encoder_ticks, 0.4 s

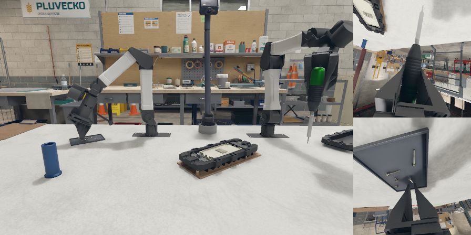R joints -73 0 131 20 82 -14, 171 -611 24, 28 -43 -86, 83 55 -1, 11. L joints -12 -9 95 54 48 -38, 405 275 255, 61 -56 -56, 68 73 1, 35. Camera 1019 -143 312, -97 -3 -22, -3 100 0
1222,2045,3533,2271,2982,1887,11,1917,1941,3130,2659,2595,1610,35

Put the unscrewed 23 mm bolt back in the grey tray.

1230,2066,3445,2417,3006,1895,11,1917,1941,3130,2659,2595,1610,25
